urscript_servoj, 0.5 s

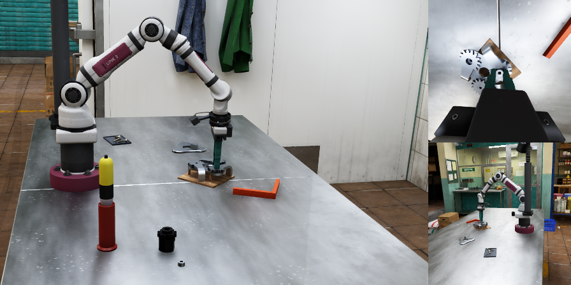R joints 10 43 93 -4 52 -24, 437 -50 824, 1 12 -99, -12 -99 -12, 16. Camera -17 -1705 1391, 25 93 -28, 97 -25 4
servoj([0.1800, 0.7562, 1.6267, -0.0685, 0.9059, -0.4264])
rq_move(205)

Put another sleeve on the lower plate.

servoj([0.1508, 0.7515, 1.6341, -0.1463, 0.8855, -0.3308])
rq_move(231)
